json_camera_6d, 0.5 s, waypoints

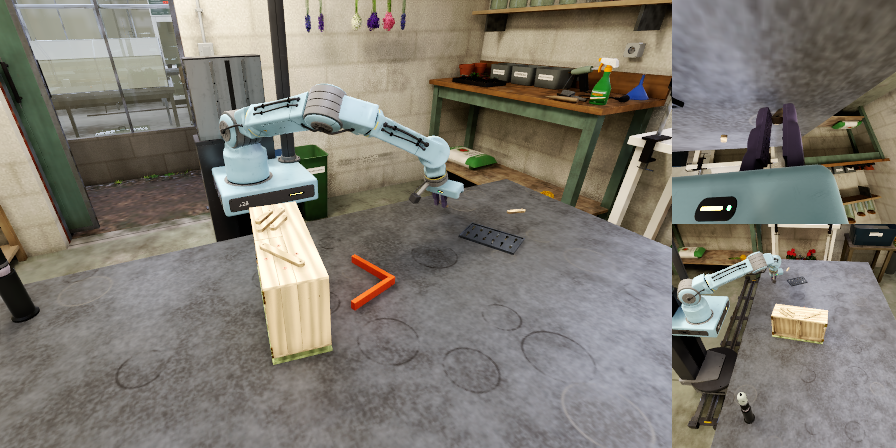R 324 -71 1130, 28 68 68, -73 -31 61, 14. Base. Camera 521, -2 -88 -48
{"arm": {"position": [0.324, -0.071, 1.130], "rotation": [-0.623, 0.666, -0.410, -0.731, -0.310, 0.607], "gripper": 0.014}, "base": [0.000, 0.000, 0.000]}

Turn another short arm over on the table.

{"arm": {"position": [0.322, -0.055, 1.137], "rotation": [-0.680, 0.410, -0.608, -0.731, -0.311, 0.608], "gripper": 0.012}, "base": [0.000, 0.000, 0.000]}
